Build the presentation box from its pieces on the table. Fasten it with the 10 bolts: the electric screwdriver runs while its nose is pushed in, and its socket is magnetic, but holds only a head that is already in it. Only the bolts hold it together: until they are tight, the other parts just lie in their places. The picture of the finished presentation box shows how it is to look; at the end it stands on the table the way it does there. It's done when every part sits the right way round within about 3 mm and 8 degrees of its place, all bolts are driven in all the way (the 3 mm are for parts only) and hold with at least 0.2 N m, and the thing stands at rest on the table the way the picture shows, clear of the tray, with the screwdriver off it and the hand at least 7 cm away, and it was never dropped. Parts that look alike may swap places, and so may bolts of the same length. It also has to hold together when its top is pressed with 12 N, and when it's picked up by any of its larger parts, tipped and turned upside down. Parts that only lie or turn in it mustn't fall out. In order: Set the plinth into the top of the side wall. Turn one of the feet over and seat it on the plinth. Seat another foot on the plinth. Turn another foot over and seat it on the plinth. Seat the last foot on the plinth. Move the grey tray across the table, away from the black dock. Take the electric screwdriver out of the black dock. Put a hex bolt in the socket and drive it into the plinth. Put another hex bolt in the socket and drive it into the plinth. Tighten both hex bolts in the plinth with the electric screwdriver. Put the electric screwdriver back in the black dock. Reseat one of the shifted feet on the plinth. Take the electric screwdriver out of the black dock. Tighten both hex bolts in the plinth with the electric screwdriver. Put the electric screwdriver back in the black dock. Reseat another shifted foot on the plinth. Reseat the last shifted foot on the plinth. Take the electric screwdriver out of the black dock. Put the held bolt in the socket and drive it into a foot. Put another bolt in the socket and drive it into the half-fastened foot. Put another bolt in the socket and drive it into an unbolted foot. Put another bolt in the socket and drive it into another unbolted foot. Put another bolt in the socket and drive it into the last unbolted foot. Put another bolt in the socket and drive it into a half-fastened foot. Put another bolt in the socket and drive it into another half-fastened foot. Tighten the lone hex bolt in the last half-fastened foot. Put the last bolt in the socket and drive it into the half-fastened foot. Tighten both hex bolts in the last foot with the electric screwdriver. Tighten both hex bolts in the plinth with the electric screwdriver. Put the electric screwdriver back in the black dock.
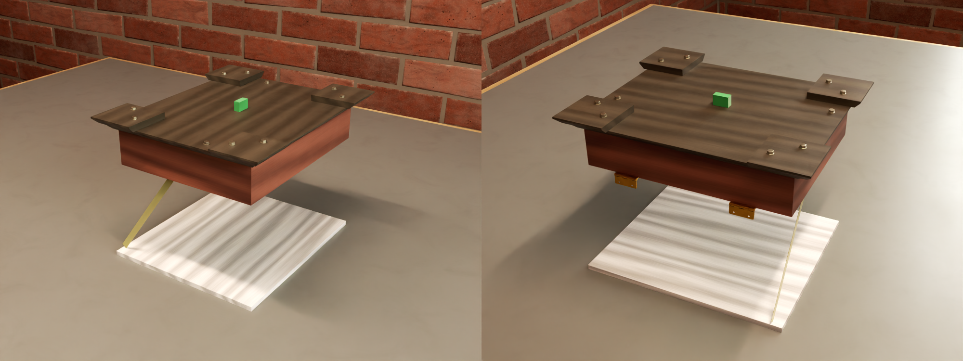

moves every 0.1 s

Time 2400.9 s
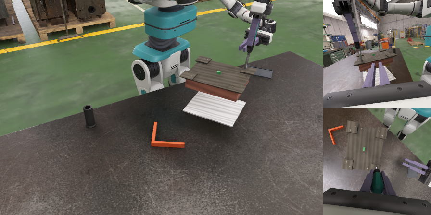C537 R593625528494600503546500589027e523571522 L596648565431514429428500569013e611637681

hold
hold
hold
hold
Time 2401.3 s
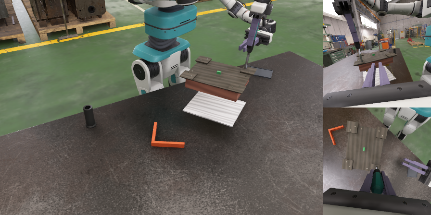C537 R593625528494600503546500589027e523571522 L596648565431514429428500569013e611637681

hold
hold
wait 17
R500497500
R500495500
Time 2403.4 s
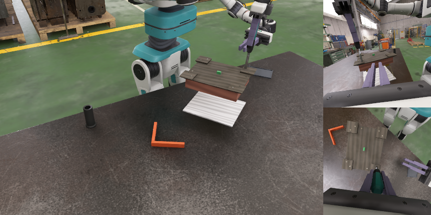C537 R593625528494600503546500589027e523571522 L596648565431514429428500569013e611637681

R501492500
R501492499500499500500
R502496494500495500500
R505499488500492500500
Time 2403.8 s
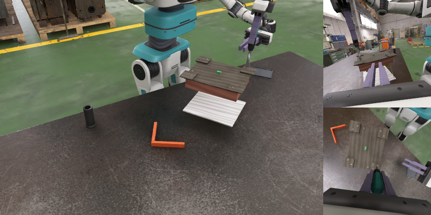C537 R594622526494600503542500591027e524570523 L596648565431514429428500569013e611637681

R509499482500488500500
R510499481499486500500
R508499486499490500500
R505499491499494500500
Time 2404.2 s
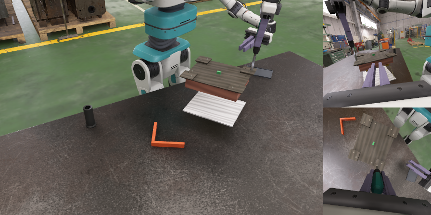C537 R598623519493600502526500596027e529570528 L596648565431514429428500569013e611637681

R503500496
hold
R500501500
hold
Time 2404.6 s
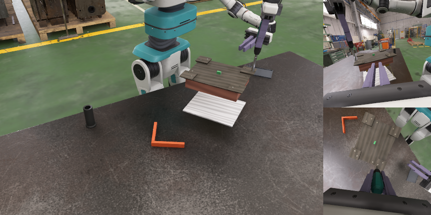C537 R598623519493600501525500597027e530570529 L596648565431514429428500569013e611637681

R499500500
R500500500
R500500500
hold
hold
